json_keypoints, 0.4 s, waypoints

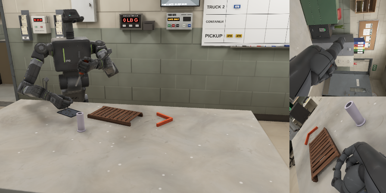R 560 -79 98, -18 94 -29, 96 11 -26, 0, tips 18 39 106, 20 51 108, 7 45 63, -10 43 56, -22 42 51. L 692 -54 391, -6 -89 45, -89 25 38, 0, tips 67 -94 80, 22 -45 75, 5 -40 71, -12 -38 70, -29 -47 75. Base. Camera 2131 -222 618, -88 36 -31, 38 92 -1
{"right": {"points": [581.7, -192.2, 133.1, 550.2, -80.5, 101.0, 569.3, -78.4, 95.8], "thumb": [17.9, 39.1, 105.9], "index": [20.2, 51.2, 107.8], "middle": [6.7, 44.6, 63.0], "ring": [-10.4, 43.1, 56.2], "little": [-22.0, 41.5, 51.2]}, "left": {"points": [699.5, 53.6, 337.2, 683.5, -51.2, 394.5, 701.3, -56.1, 386.9], "thumb": [67.3, -94.0, 79.9], "index": [22.3, -44.7, 75.2], "middle": [4.8, -39.7, 71.3], "ring": [-11.5, -38.1, 69.9], "little": [-28.9, -46.7, 74.7]}, "base": [0.0, 0.0, 0.000]}

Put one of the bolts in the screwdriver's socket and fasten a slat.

{"right": {"points": [572.2, -197.2, 124.5, 556.4, -78.0, 118.7, 574.6, -77.7, 110.3], "thumb": [18.5, 42.3, 104.6], "index": [20.5, 46.5, 104.8], "middle": [6.7, 44.6, 62.9], "ring": [-10.7, 42.5, 56.4], "little": [-21.3, 41.6, 51.9]}, "left": {"points": [699.2, 53.2, 338.1, 683.3, -51.7, 395.1, 701.1, -56.6, 387.4], "thumb": [64.8, -95.3, 80.1], "index": [22.1, -46.3, 72.2], "middle": [4.6, -41.6, 68.1], "ring": [-11.5, -39.1, 66.8], "little": [-29.0, -46.2, 73.3]}, "base": [0.0, -0.3, 0.000]}
